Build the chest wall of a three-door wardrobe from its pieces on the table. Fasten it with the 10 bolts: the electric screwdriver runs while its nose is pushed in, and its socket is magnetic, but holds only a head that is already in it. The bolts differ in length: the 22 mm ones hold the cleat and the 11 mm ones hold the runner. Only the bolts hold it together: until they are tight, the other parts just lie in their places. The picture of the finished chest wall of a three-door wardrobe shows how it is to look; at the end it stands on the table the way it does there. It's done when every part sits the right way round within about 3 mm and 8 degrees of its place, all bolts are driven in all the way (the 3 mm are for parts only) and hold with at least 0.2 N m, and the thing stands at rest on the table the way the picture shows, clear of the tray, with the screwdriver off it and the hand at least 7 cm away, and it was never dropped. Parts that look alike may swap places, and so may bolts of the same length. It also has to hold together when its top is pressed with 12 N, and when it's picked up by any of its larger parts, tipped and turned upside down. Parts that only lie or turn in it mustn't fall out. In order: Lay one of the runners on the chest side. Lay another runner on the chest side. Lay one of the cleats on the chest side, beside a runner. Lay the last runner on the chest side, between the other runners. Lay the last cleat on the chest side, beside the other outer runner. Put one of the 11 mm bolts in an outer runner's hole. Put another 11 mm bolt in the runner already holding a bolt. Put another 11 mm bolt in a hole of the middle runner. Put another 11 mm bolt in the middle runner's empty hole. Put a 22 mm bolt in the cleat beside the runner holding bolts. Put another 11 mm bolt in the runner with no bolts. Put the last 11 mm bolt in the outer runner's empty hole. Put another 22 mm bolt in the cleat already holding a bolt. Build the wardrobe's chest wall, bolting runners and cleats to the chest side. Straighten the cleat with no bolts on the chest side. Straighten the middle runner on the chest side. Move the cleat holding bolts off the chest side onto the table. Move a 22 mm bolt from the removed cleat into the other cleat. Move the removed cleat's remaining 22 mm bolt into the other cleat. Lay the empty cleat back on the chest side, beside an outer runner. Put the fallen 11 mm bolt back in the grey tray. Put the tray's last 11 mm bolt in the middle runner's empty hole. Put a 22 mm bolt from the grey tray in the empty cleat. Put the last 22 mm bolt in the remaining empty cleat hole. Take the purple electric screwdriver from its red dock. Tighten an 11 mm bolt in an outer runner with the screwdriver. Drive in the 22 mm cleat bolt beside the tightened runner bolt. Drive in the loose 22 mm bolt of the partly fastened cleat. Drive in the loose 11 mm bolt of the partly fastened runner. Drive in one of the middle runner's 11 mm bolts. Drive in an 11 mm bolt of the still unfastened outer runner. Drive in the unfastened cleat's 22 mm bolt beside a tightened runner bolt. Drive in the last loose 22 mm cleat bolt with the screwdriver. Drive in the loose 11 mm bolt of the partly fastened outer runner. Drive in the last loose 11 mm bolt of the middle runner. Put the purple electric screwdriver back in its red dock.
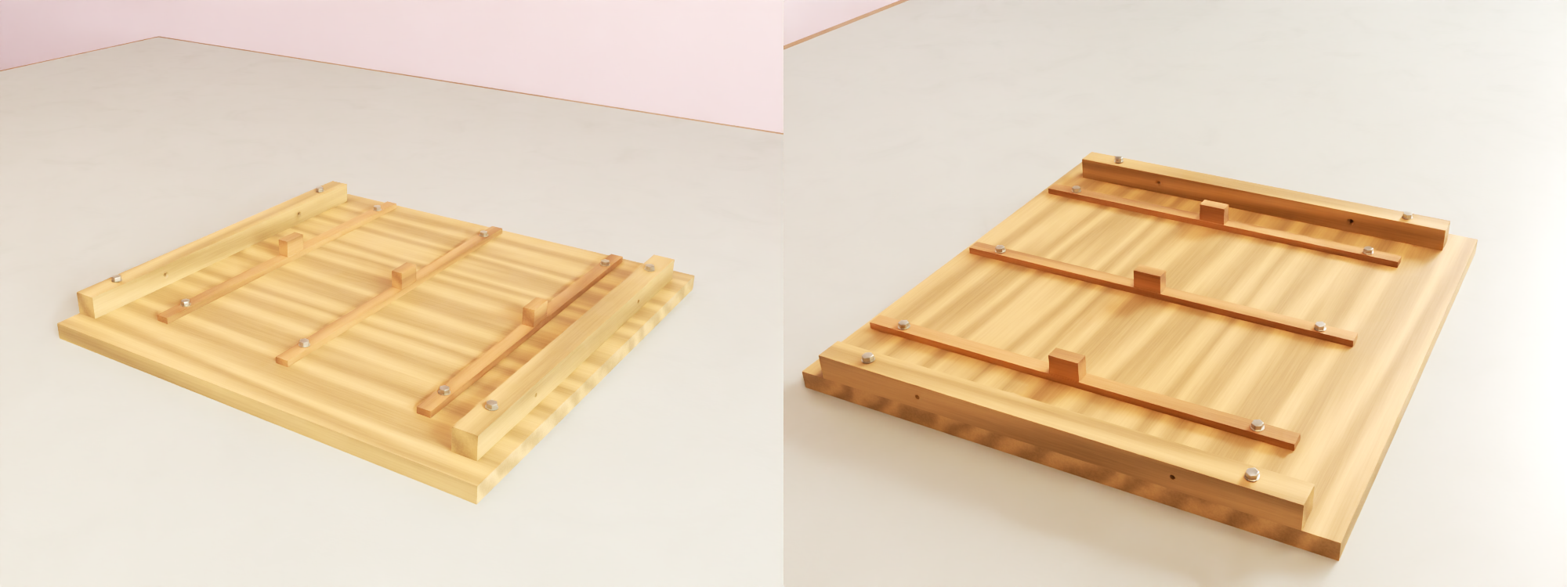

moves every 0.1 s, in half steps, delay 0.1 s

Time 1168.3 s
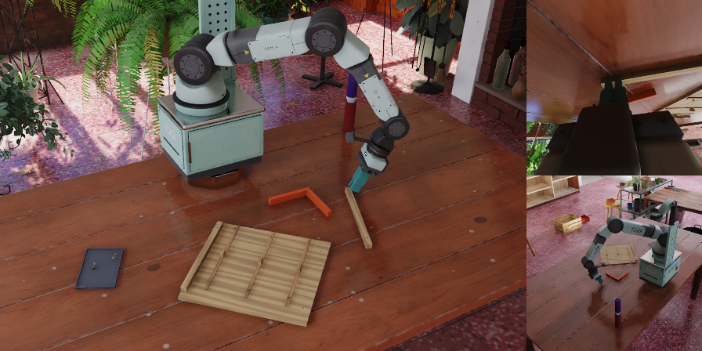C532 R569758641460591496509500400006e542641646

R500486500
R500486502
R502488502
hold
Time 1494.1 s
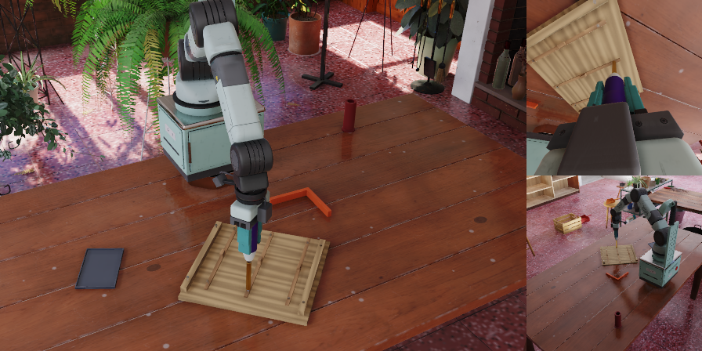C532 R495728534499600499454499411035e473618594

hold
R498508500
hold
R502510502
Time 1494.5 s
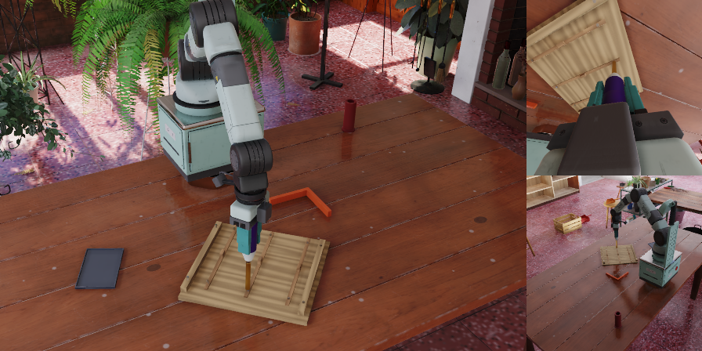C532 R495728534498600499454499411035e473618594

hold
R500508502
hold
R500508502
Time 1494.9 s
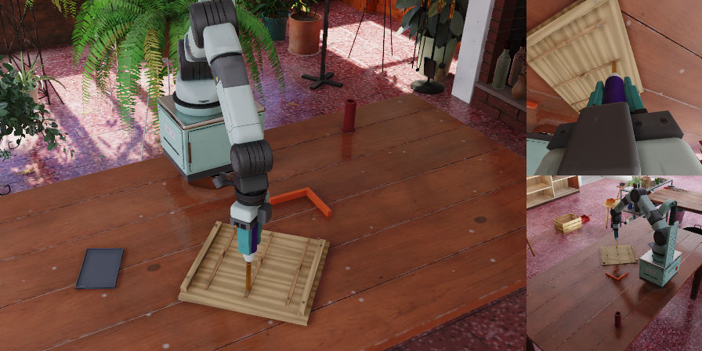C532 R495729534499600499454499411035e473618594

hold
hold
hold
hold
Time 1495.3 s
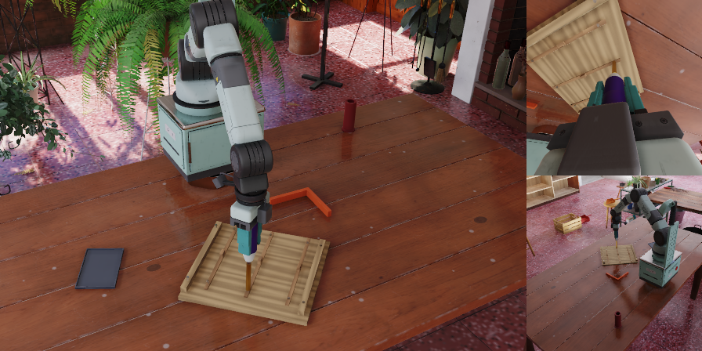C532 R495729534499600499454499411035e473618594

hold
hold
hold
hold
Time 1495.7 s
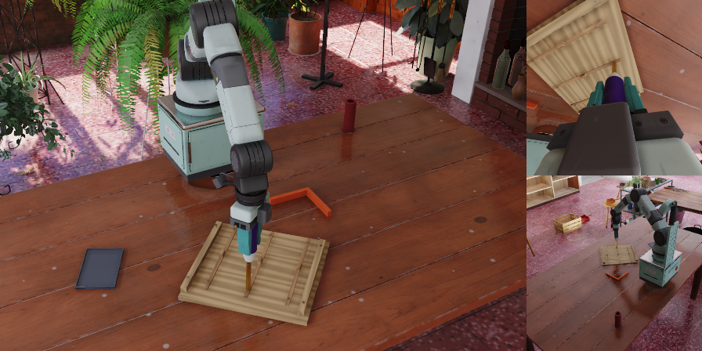C532 R495729534499600499454499411035e473618594

hold
hold
R500508502
hold
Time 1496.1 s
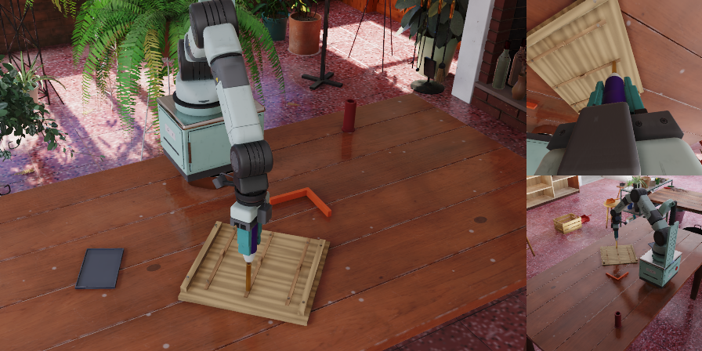C532 R495729534499600499454499411035e473618594

R500508500
R500508500
hold
R500508502
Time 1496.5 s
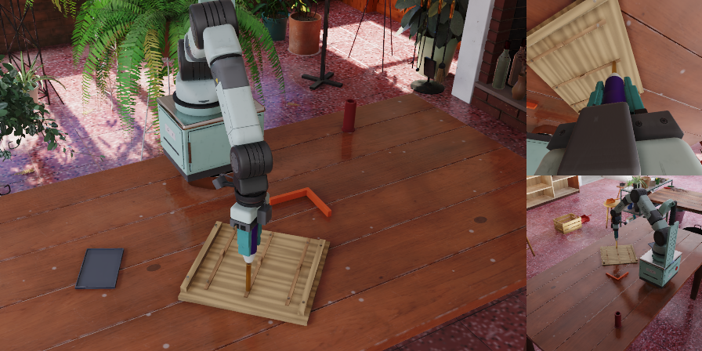C532 R495729534499600500454499411035e473619593

hold
hold
R500508502
hold
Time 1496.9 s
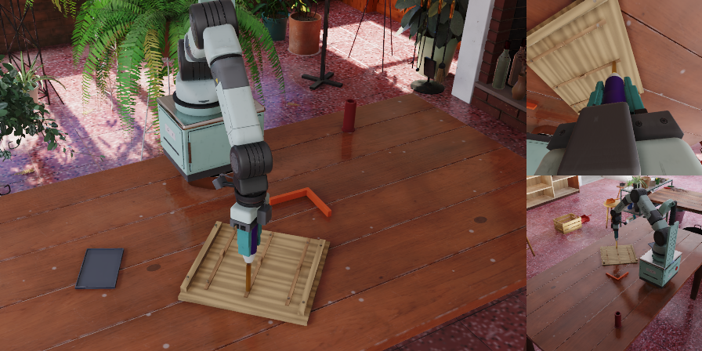C532 R495730534499600499454499411035e473619593

hold
R500508502
hold
hold
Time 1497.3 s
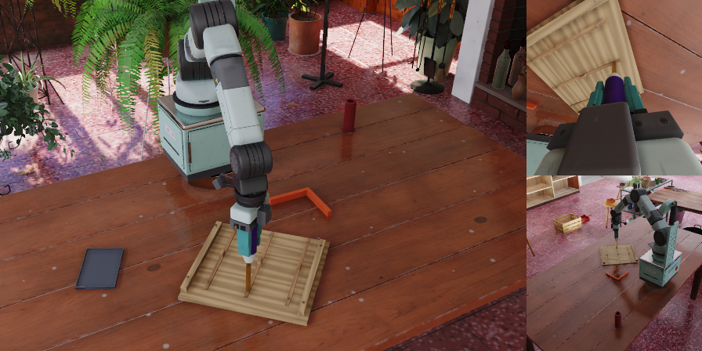C532 R495730534499600499454499411035e473619593

hold
R500510502
hold
hold
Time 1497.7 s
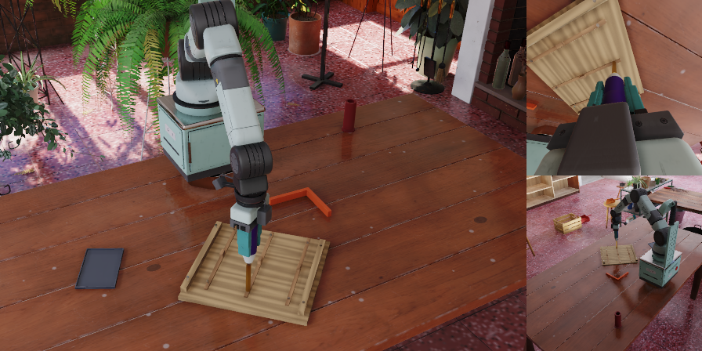C532 R495730534499600499454499411035e473619593

hold
hold
hold
hold
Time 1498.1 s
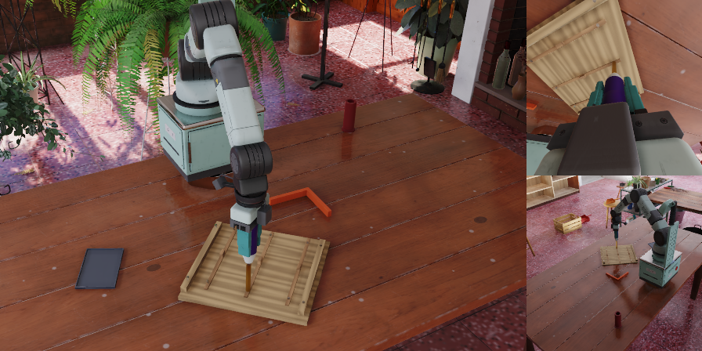C532 R495730534499600499454499411035e473619593

hold
hold
hold
hold
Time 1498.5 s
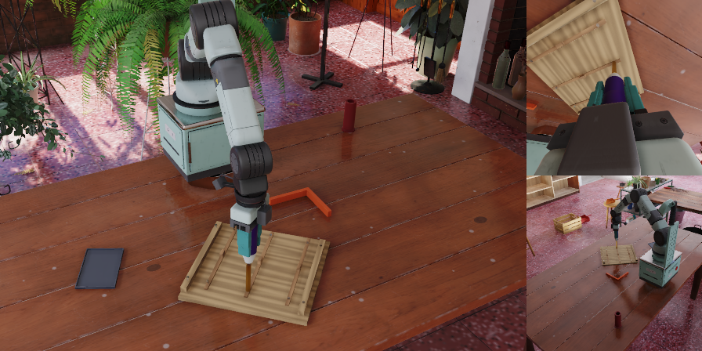C532 R495730534499600499454499411035e473619593

hold
hold
hold
hold
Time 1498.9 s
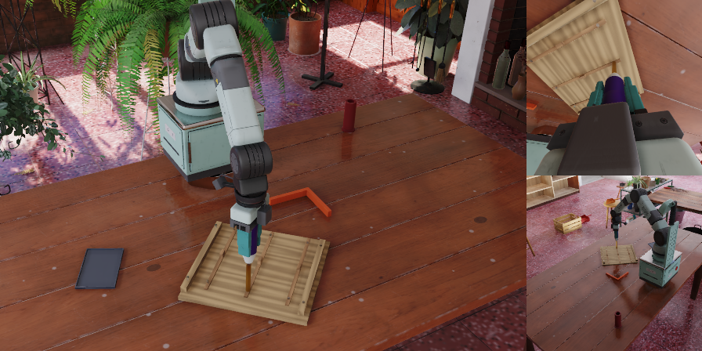C532 R495730534499600499454499411035e473619593

R500508502
R500502502
R500496502
hold
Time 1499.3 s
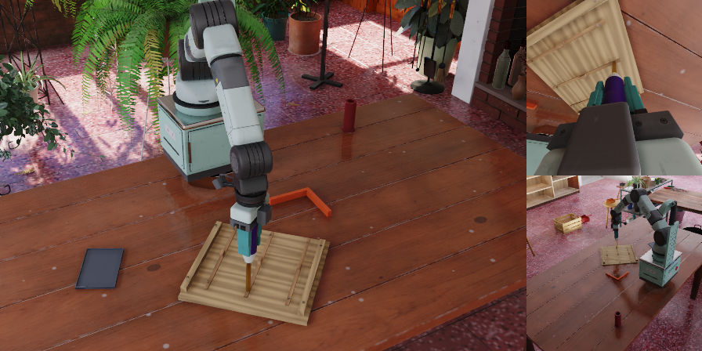C532 R495729534499600499454499411035e473619594

hold
hold
hold
hold
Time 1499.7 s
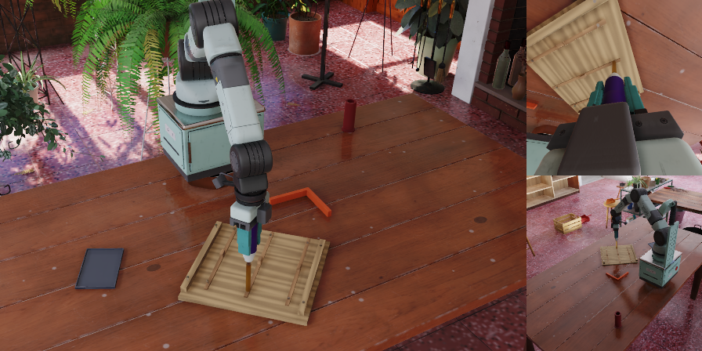C532 R495729534499600499454499411035e473618594

hold
hold
hold
R500508502
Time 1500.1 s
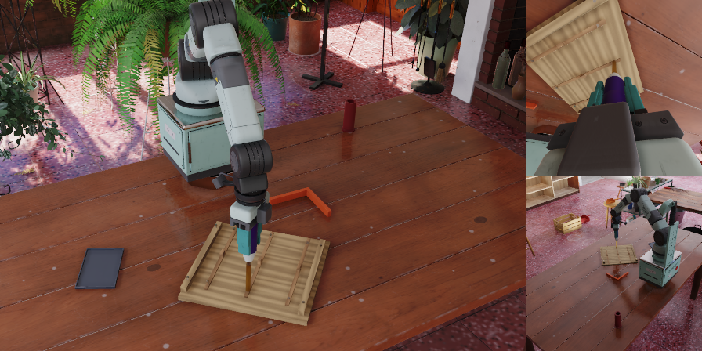C532 R495729534499600499454499411035e473618594

R500512502
hold
hold
hold
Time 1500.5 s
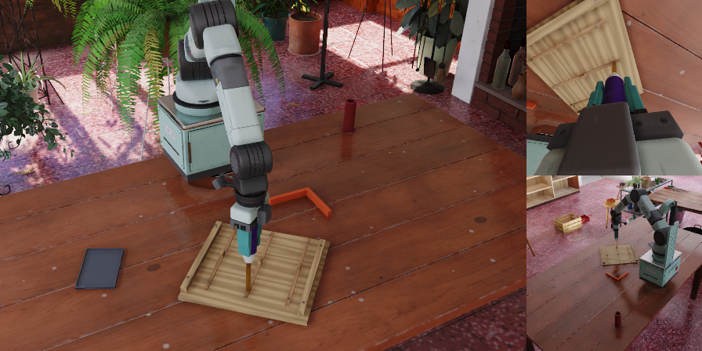C532 R495730534499600499455499411035e473619594

R500508502
hold
hold
R500508502
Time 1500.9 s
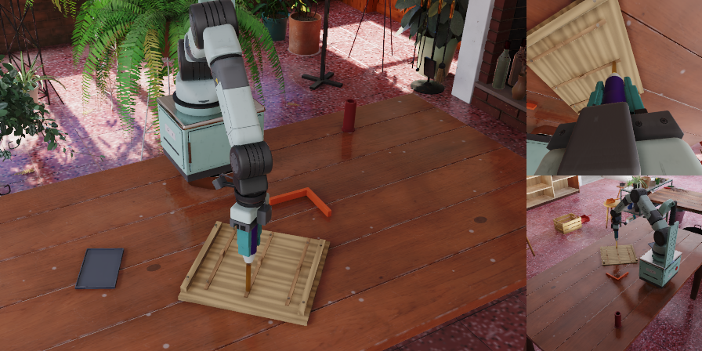C532 R495730534499600499454499411035e473619593

hold
hold
hold
hold
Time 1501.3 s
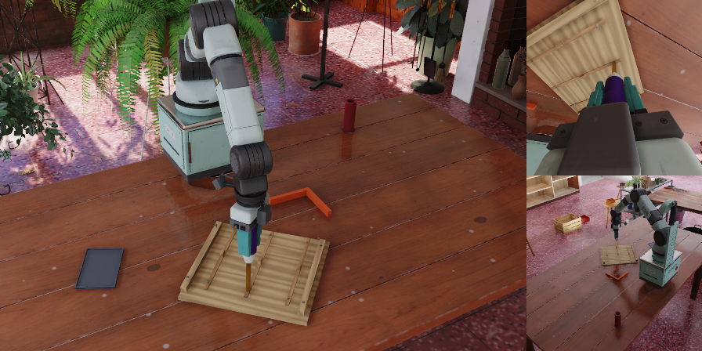C532 R495730534499600499454499411035e473619593

hold
hold
hold
R500502500
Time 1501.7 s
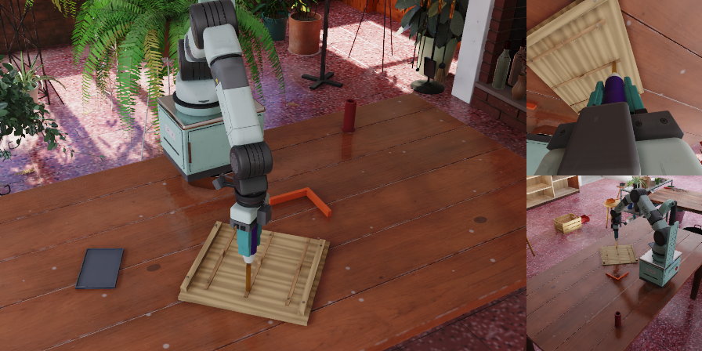C532 R495730534499600499454499411035e473619593

R500498500
R500500502500498498500
R500504502500496498500
R500504502500496500500
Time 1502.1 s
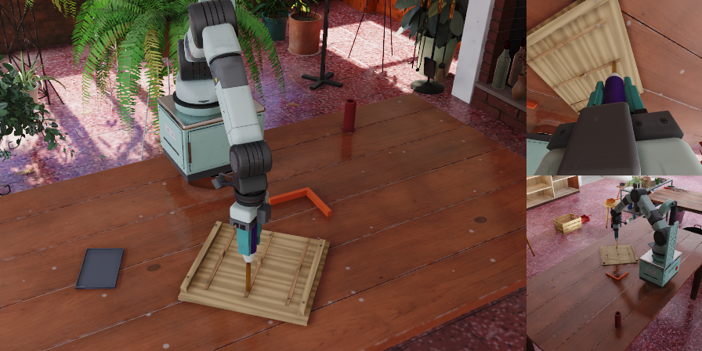C532 R495729534499600499455499411035e473618594

R500504502500496500500
hold
hold
hold
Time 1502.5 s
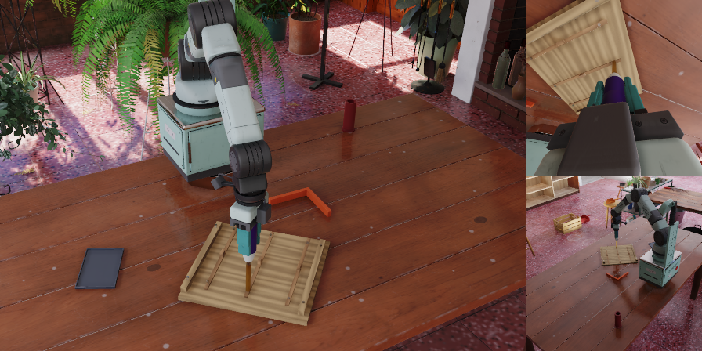C532 R495729534499600499457499410035e473618594

hold
hold
hold
hold
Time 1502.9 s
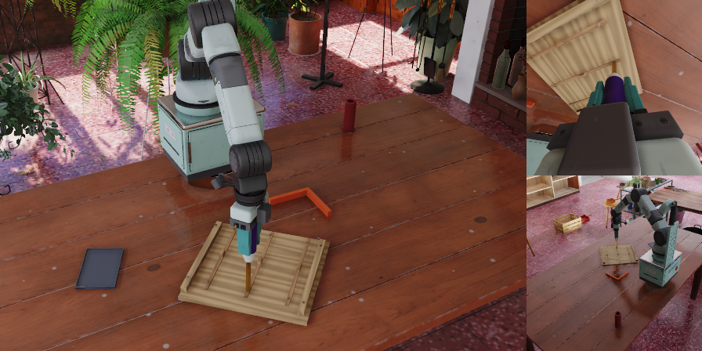C532 R495729534499600499457499410035e473618594

R500500502
R500484502500498500500
R500472500500496500500
R500474500
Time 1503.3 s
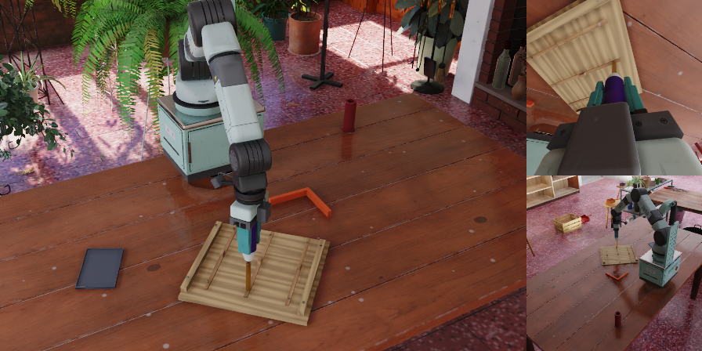C532 R495727535499600499458499409035e472618594

hold
hold
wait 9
R496490500
R490482503
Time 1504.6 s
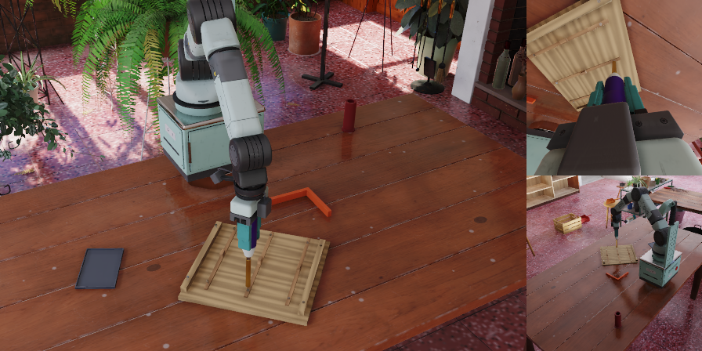C532 R495725535499600499459499409035e472616595

R470476506500502500500
R447476512500506500500
R429484513500508500500
R423498517502506500500
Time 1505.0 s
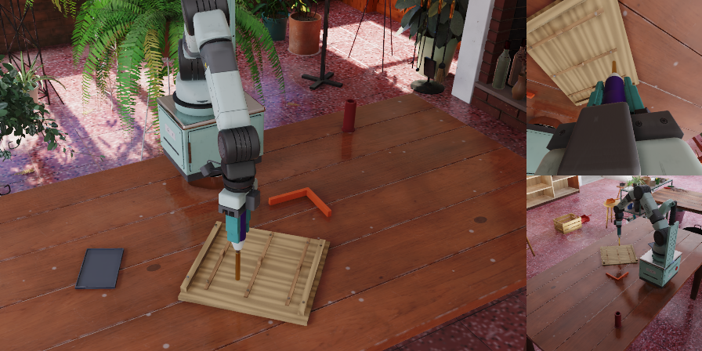C532 R487721536499600499456499410035e468612597

R437506514502504500500
R461506511
R482504505
hold
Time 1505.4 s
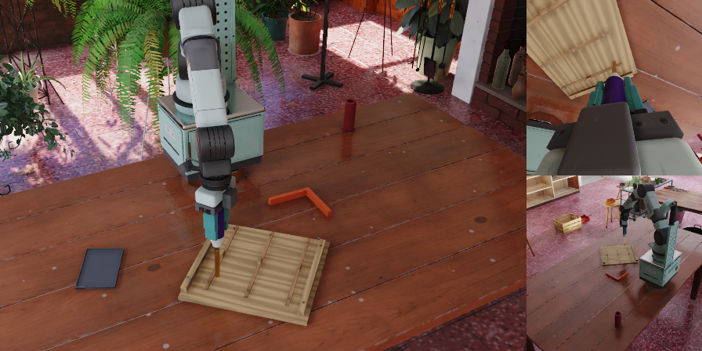C532 R476722539500600500454500411035e462610599

hold
hold
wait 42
R494500502
R484502507
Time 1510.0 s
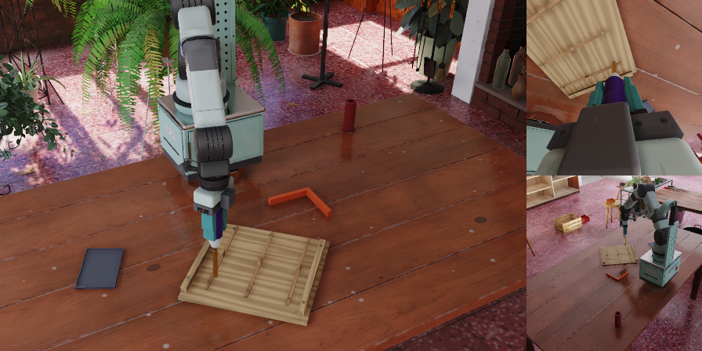C532 R475723539499600500454500411035e461610599

R476506508
R476512508
R484512507
hold
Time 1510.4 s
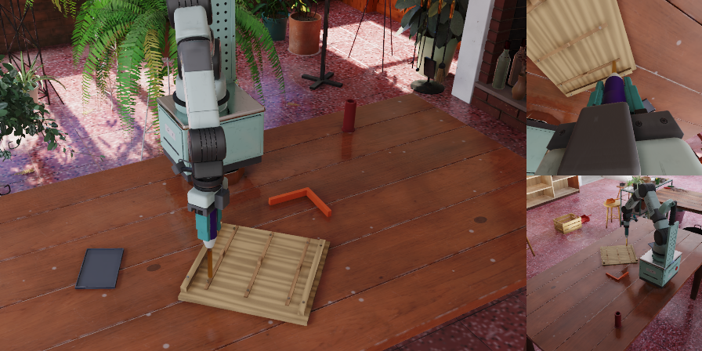C532 R471724540500600500454500411035e459610599

R498498500
hold
R500498500
hold
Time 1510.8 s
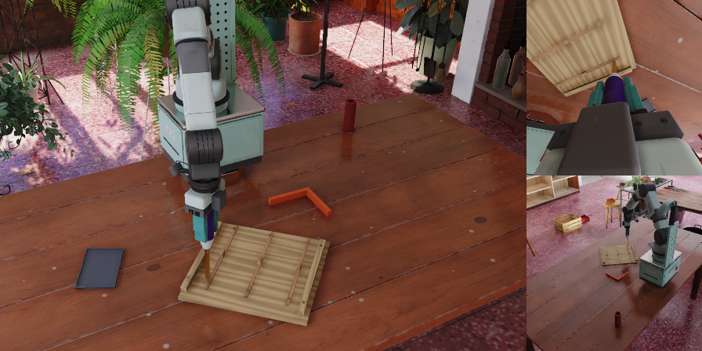C532 R470725541499600500454500411035e459610599

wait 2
R500500500
R502504500
R502508500
R502510500
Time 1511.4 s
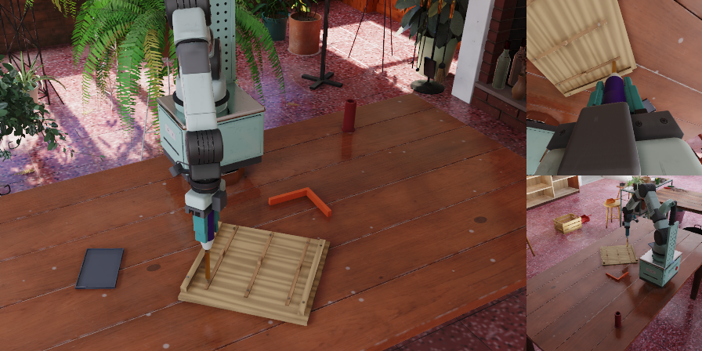C532 R470726541499600500454500411035e459610598

R500510500
R500510500
R500510502
R500508502500500498500
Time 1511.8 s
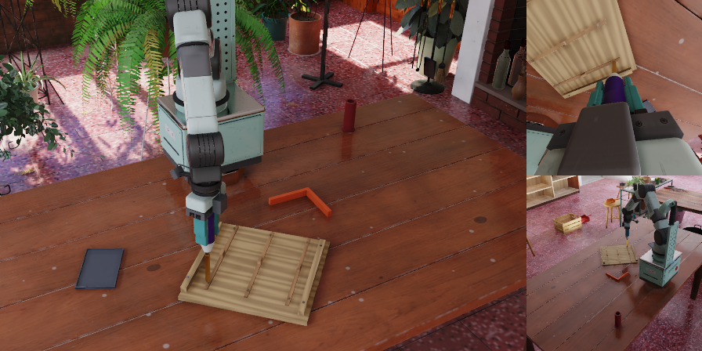C532 R471728541499600499454499411035e460611598

hold
R500508502
hold
hold
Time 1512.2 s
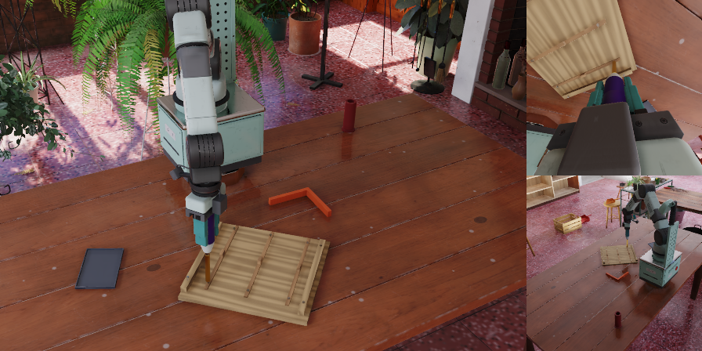C532 R470728541499600499454499411035e459611597

hold
R502508502
hold
hold
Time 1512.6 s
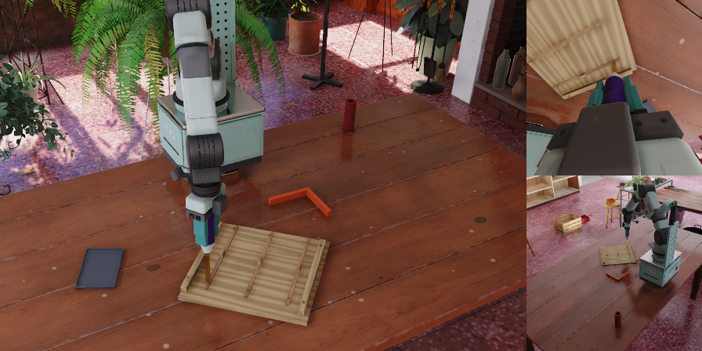C532 R470728541499600499454499411035e459611597

hold
R500508502
hold
hold
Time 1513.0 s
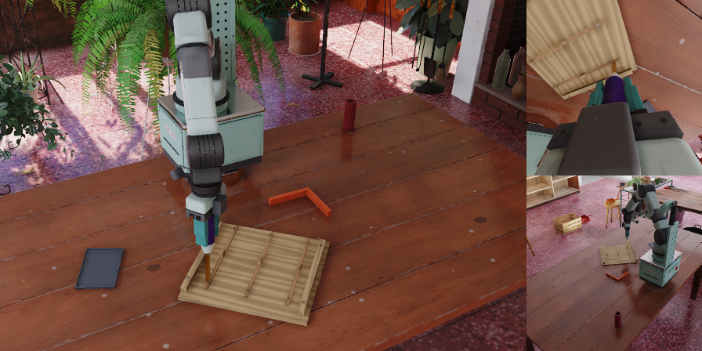C532 R470728541499600499454499411035e460611597

hold
hold
hold
hold
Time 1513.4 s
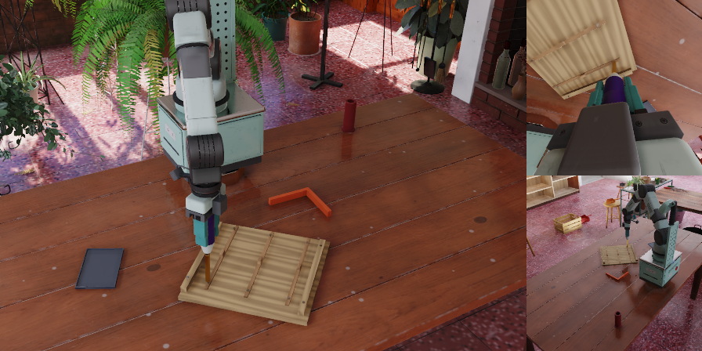C532 R470728541499600499454499411035e459611597

hold
hold
hold
hold
hold
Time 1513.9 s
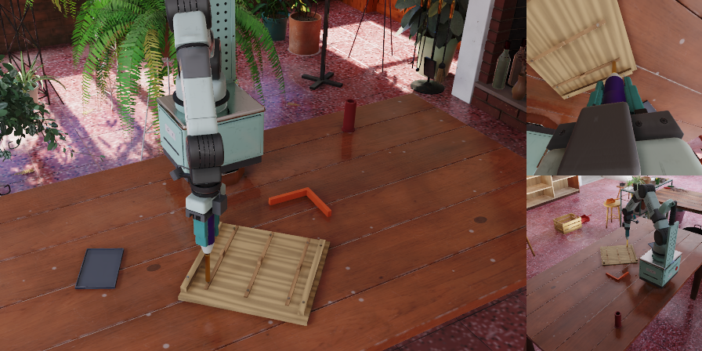C532 R470728541499600499454499411035e459611597

R502510502
hold
R502508502
R500508502
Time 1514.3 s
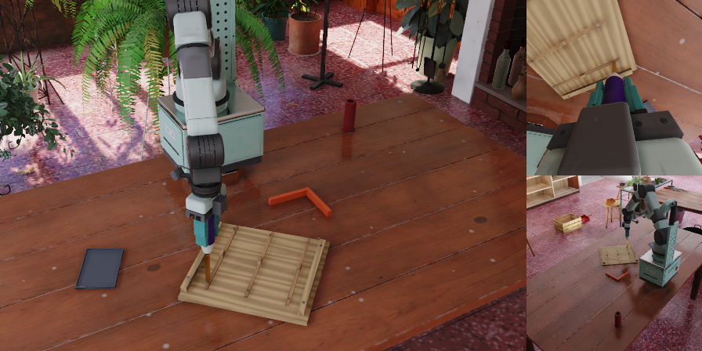C532 R471728541499600499454499411035e460612597

hold
hold
hold
hold
hold
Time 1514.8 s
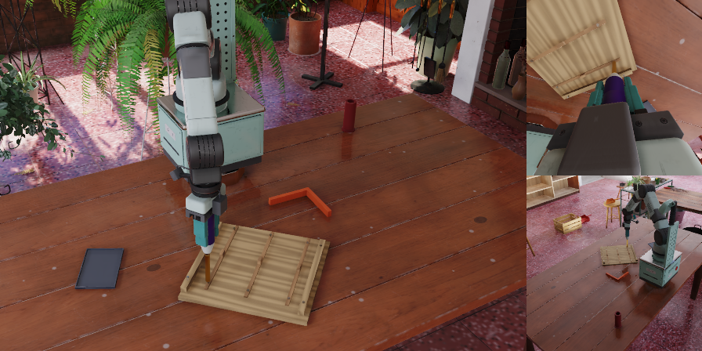C532 R470728541499600499454499411035e459611597

hold
hold
hold
hold
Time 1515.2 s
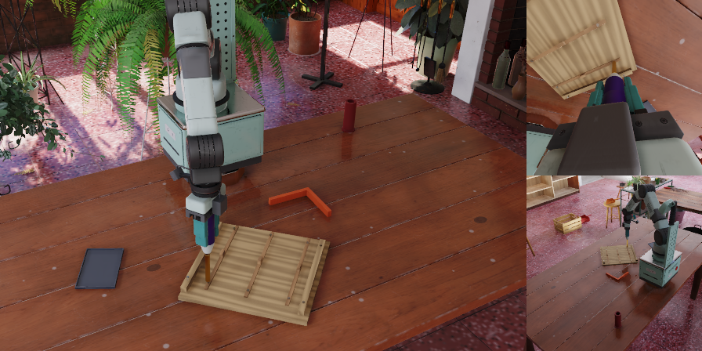C532 R470728541499600499454499411035e459611597

hold
hold
hold
hold
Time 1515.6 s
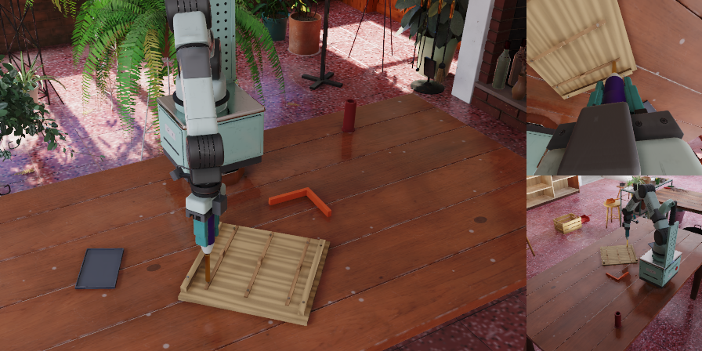C532 R470728541499600499454499411035e459611597

hold
hold
hold
hold
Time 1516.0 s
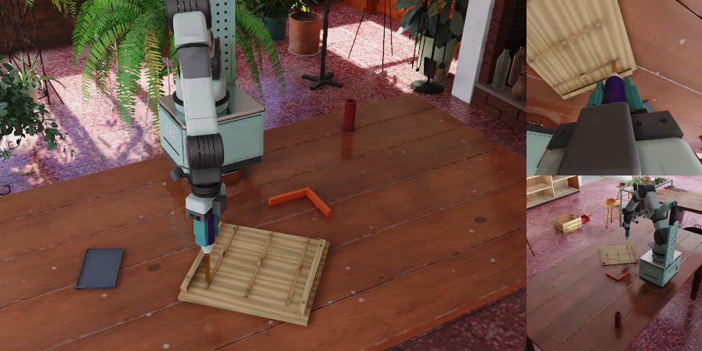C532 R470728541499600499454499411035e459611597

hold
hold
hold
hold
